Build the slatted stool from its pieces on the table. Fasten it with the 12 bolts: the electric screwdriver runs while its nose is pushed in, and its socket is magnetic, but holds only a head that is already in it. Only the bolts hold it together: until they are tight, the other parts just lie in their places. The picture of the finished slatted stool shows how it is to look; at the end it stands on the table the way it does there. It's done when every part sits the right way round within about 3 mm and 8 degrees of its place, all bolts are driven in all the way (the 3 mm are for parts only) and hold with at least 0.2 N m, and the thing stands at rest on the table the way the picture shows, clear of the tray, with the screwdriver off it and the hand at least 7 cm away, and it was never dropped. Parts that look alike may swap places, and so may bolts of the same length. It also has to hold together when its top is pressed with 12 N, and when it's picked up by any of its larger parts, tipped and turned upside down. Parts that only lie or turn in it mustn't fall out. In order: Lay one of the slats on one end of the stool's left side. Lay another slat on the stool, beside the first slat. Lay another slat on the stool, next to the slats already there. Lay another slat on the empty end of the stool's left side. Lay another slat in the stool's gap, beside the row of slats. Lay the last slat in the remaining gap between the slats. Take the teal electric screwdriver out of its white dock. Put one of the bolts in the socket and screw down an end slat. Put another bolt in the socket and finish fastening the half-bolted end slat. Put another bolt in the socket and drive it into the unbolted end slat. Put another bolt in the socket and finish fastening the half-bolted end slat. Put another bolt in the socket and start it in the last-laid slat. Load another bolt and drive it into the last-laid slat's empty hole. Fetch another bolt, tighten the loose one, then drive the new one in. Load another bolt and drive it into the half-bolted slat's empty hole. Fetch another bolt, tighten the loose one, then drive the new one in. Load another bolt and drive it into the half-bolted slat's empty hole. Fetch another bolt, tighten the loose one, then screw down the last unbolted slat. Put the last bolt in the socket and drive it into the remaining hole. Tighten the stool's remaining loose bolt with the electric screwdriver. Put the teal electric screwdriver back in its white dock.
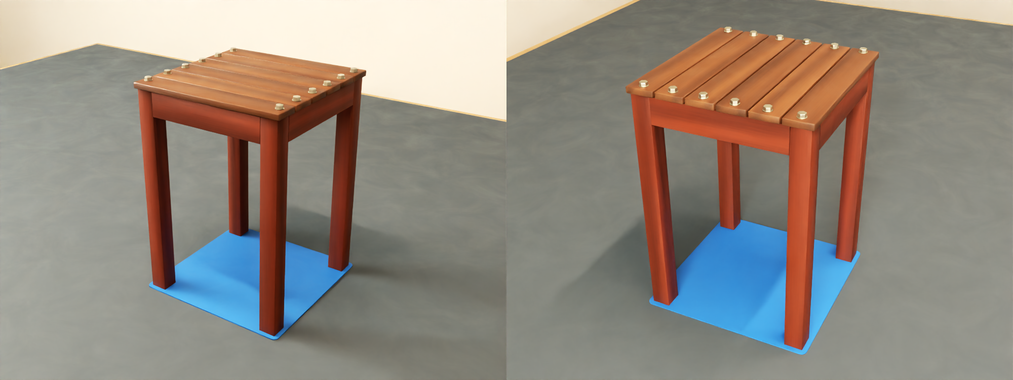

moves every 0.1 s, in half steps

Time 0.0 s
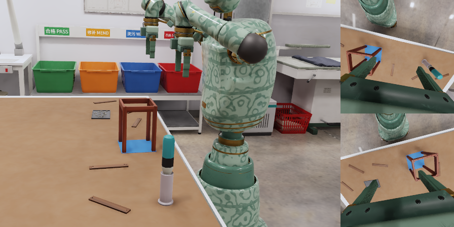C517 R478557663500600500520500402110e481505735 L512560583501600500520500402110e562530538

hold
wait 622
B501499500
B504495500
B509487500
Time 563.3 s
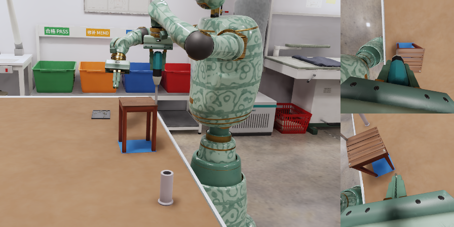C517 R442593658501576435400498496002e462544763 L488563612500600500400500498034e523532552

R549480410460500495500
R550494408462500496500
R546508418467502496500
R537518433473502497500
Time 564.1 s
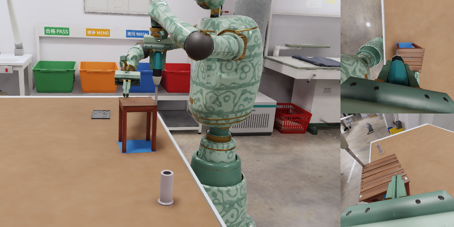C517 R456596633503550413400500496002e463562753 L488563611500600501400500499034e523532552

R500506500
hold
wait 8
L500498500
L502494501
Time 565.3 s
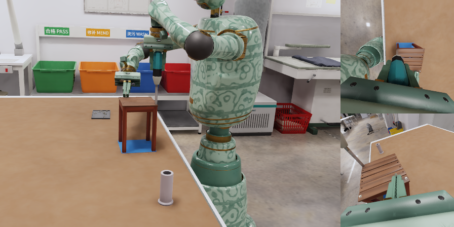C517 R456596633503550413400500496002e464562753 L488563612500600500400500499034e523531552

L499484502500502500500
L494470504500508500500
R500502500 L480462520500526500500
R500498500 L464466536500548500500
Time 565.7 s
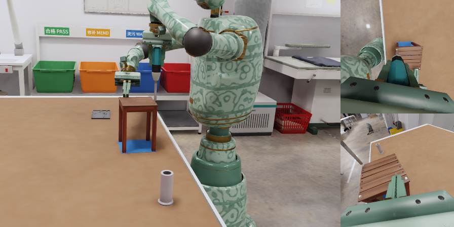C517 R456596633503550413400500497002e464562753 L486558613500600500400500507034e520528554

R498488504500500500500 L447472555500572500500
R499480508498498499500 L436478565499590502500
R492482523494494499500 L430482572499598502500
R485492539489488500500 L428484573501600503500
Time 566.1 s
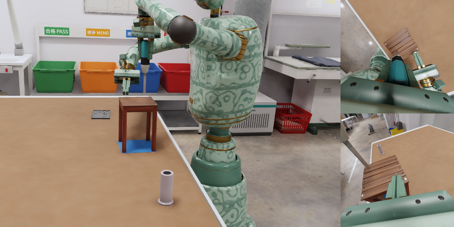C517 R455593635505549413400500495002e464561755 L473554626501600499422501562034e507520566

R477506556484484497500 L425484574501600503500
R478516564479480497500 L425484574502600501500
R481516557481482498500 L430486572502596501500
R488510541486488498500 L435488567501592503500
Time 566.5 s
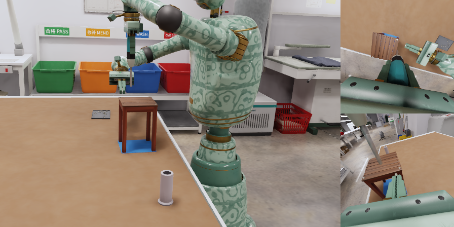C517 R450596647516537409402500483002e470570764 L458551641501600500482501598034e497512583

R495506520494494499500 L448488553501574503500
R499502506497496501500 L464490536501550503500
L481492518502526501500
L493496506502510501500
